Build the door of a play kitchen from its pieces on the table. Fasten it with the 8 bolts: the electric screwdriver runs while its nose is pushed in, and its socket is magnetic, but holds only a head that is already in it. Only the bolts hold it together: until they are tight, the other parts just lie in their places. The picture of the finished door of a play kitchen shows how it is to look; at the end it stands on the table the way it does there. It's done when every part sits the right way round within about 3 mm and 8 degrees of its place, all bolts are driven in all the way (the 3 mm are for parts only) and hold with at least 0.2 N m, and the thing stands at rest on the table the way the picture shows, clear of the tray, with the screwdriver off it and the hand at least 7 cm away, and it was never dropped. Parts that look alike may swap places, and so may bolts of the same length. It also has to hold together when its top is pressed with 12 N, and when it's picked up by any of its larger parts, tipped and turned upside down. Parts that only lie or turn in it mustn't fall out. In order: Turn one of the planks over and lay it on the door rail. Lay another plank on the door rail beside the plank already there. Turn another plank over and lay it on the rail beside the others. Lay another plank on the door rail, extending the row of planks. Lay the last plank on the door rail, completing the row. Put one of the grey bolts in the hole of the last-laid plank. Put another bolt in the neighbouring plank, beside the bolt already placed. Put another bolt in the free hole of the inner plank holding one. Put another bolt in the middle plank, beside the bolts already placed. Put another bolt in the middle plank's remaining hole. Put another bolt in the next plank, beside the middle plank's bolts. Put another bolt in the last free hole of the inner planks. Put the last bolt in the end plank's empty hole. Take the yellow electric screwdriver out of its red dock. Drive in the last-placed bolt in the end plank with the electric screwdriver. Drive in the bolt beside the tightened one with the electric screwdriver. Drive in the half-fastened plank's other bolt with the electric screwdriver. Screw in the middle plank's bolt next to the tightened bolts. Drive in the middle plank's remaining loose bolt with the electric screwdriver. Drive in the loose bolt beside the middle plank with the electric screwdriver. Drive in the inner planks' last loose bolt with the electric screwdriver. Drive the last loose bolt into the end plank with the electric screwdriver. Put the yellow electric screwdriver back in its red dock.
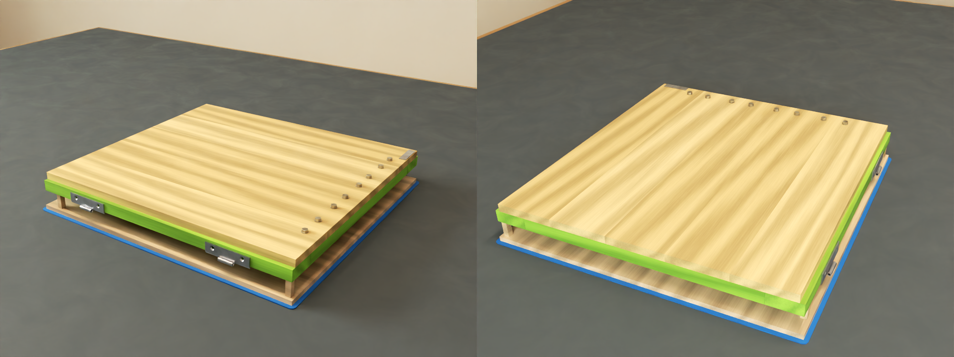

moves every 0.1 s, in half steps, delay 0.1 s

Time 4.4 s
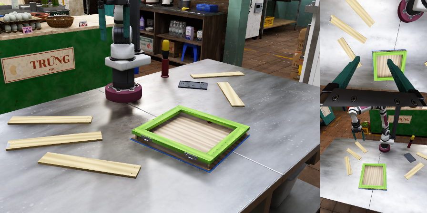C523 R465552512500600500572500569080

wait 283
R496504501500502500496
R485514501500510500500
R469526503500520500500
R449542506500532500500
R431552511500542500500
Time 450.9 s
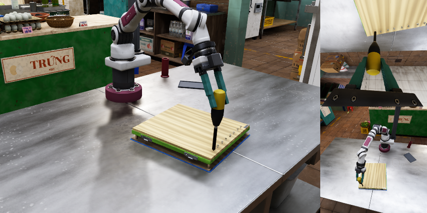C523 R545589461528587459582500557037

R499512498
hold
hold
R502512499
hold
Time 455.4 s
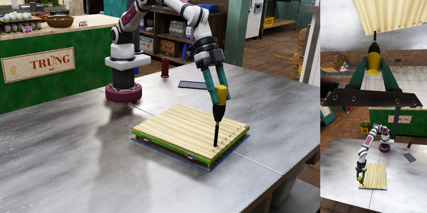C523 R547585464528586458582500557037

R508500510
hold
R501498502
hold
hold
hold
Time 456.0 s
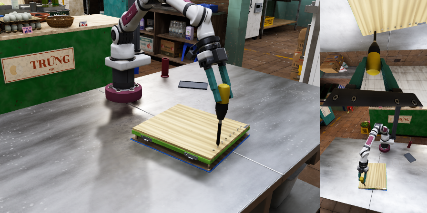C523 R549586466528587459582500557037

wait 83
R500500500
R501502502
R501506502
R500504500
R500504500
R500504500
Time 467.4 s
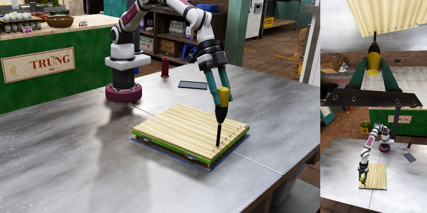C523 R549588466528587459582500557037

hold
hold
R500514500
hold
hold
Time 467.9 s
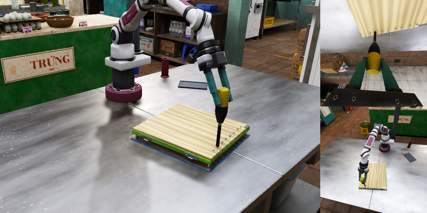C523 R549588466528587459582500557037

hold
R501514497
hold
R500514500
hold
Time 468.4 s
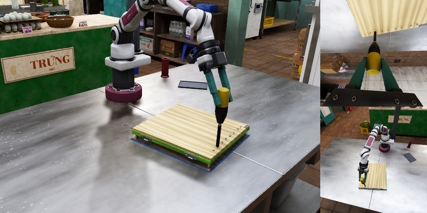C523 R549589466528587459582500557037

hold
hold
hold
hold
R502514499
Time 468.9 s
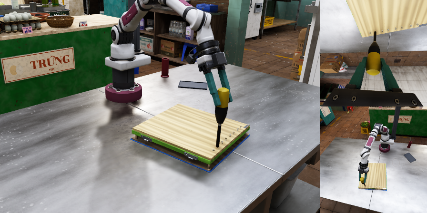C523 R549589466528587459582500557037

hold
hold
R499512498
hold
R500512500
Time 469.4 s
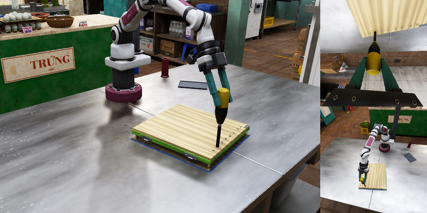C523 R549589466529587459582499557037

R500514500
hold
hold
hold
hold
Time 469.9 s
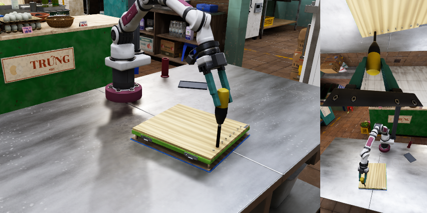C523 R549589466529587459582500557037

hold
hold
hold
R502514499
hold
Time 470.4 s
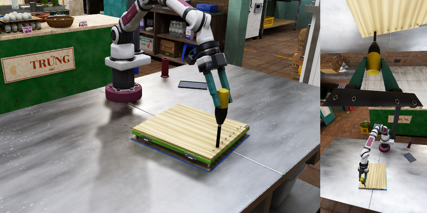C523 R549589466528587459582500557037

R500512500
hold
hold
hold
hold
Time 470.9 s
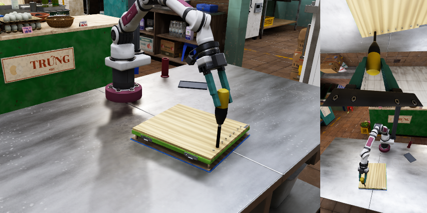C523 R549590466529587459582500557037

hold
hold
R500510500
R500496500
R500482500
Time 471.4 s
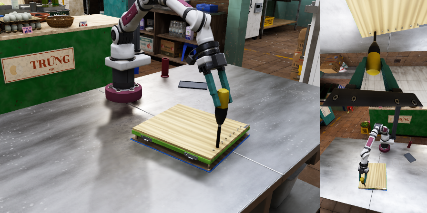C523 R549589466528587459582500557037

R504478505
R508476510
R516486520500502500500
R521494528
R521498527
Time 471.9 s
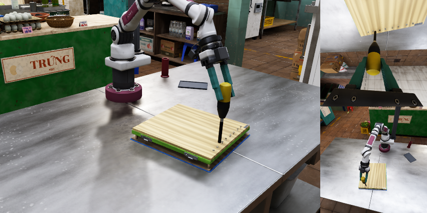C523 R552585470528587459583500556037

R515498518
R508498510
hold
hold
hold
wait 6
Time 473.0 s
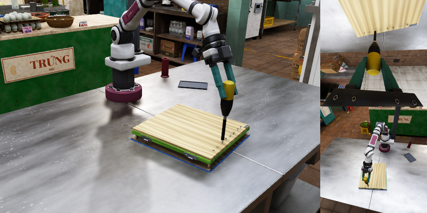C523 R554585472528587459583500556037

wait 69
R500500500
R500502500
R500504500
R500506500
R500506500
R500504500
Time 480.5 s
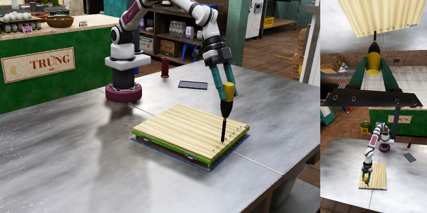C523 R554587472528587459583499556037

R500504500
R500504500
hold
hold
hold
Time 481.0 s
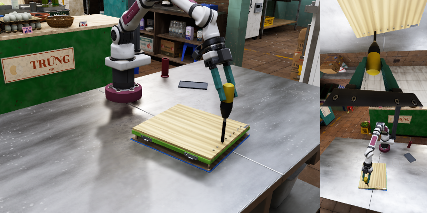C523 R554587472528587459583500556037

hold
hold
hold
hold
hold
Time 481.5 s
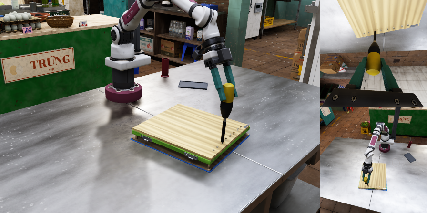C523 R554587472528587459583500556037

hold
hold
hold
hold
R500506500
R500508500
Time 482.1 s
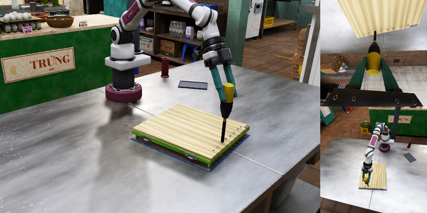C523 R554587472528587459583500556037

R500510500
hold
R500508500
R500510500
hold
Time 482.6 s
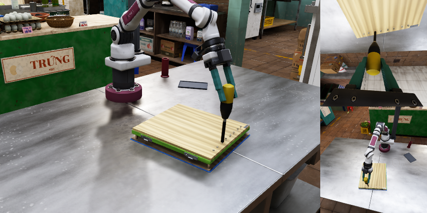C523 R554588472528587459583500556037

R500510500
hold
R500510500
hold
R500510500
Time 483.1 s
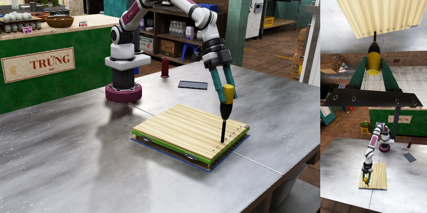C523 R554588472528587459583500556037

hold
R500510500
hold
R500512500
hold
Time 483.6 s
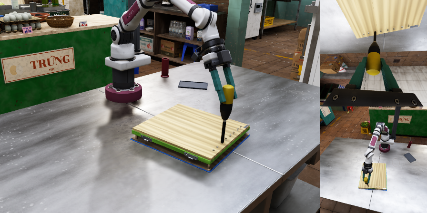C523 R554589472528587459583500556037

hold
R500510500
hold
hold
R500510500
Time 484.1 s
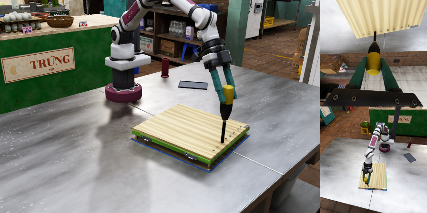C523 R554589472528587459583500556037

hold
R500510500
hold
R500510500
hold
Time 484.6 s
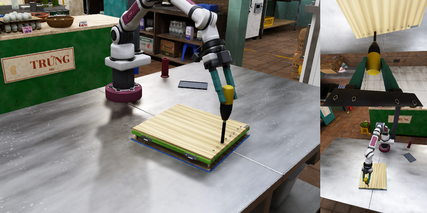C523 R554589472528587459583500556037

R500510500
hold
R500512500
hold
hold
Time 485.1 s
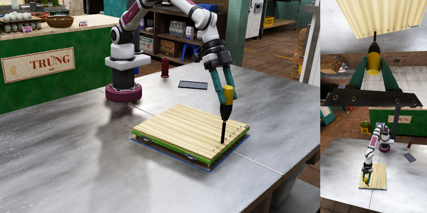C523 R554589472528587459583500556037

hold
hold
hold
hold
hold
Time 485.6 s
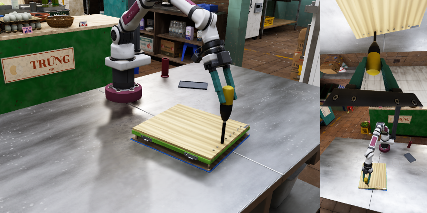C523 R554589472528587459583500556037

hold
hold
R500510500
hold
hold
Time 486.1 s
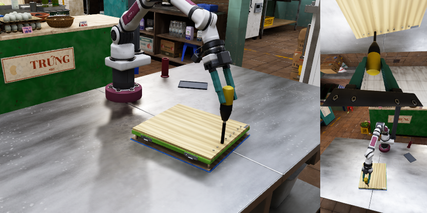C523 R554590472528587459583500556037

hold
hold
hold
hold
hold
hold
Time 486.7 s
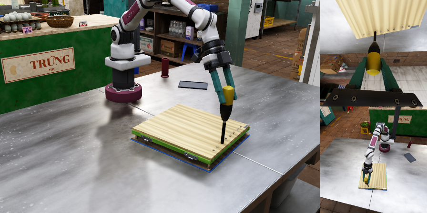C523 R554590472528587459583500556037

hold
R500498500
R500482500
R503478503
R505474507
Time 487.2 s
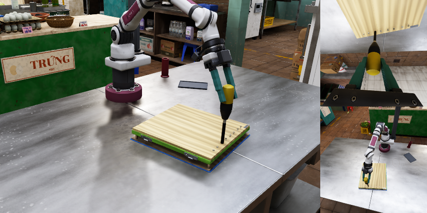C523 R554588472528587459583500556037

R510484515
R517492522
R516496520
R512498515
R508498510
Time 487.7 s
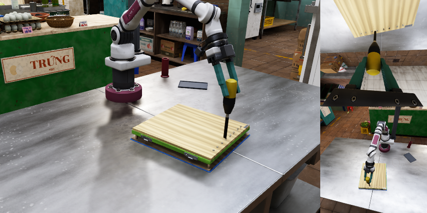C523 R557585476528587459583500556037

hold
hold
hold
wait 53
R500500500
R500502500
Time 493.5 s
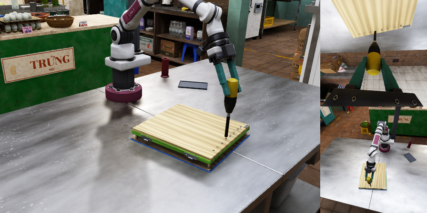C523 R557585477528587459583500556037

R500506500
R500506500
R500506500
R500504500
R500506500
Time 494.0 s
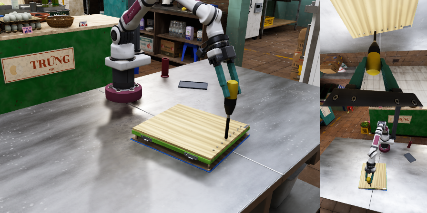C523 R557587477528587459583499556037

R500508500
hold
hold
hold
hold
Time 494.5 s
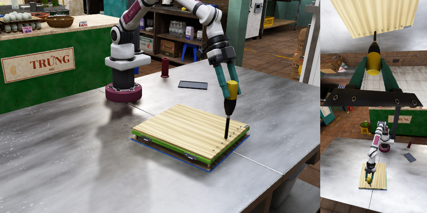C523 R557587477528587459583500556037

R500506500
hold
hold
hold
hold
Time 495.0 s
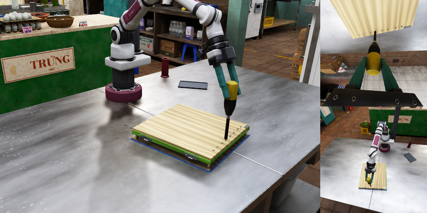C523 R557587477528587459583500556037

hold
hold
hold
hold
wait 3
R500508500
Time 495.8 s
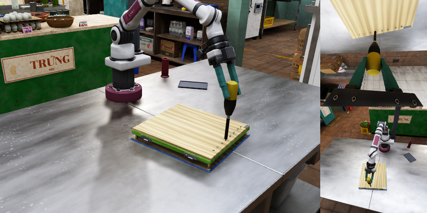C523 R557587477528587459583500556037

R498510501
R498510501
R498510501
R500510500501500502500
R500510500
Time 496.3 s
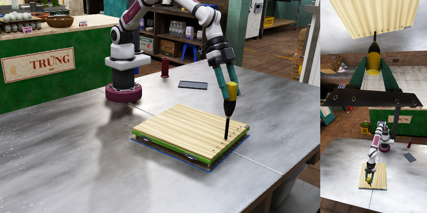C523 R557588477528587459583499556037

R500512500
hold
R498512501
hold
R498514501
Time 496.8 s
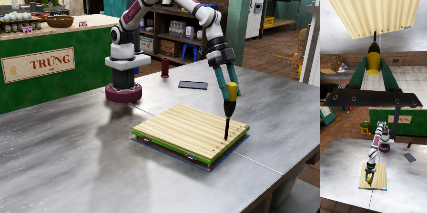C523 R557588477528587459583499556037

hold
hold
hold
hold
hold
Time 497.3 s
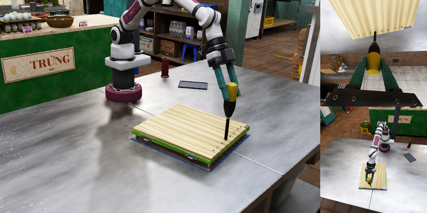C523 R557589477528587459583499556037

R500514500
hold
hold
hold
hold
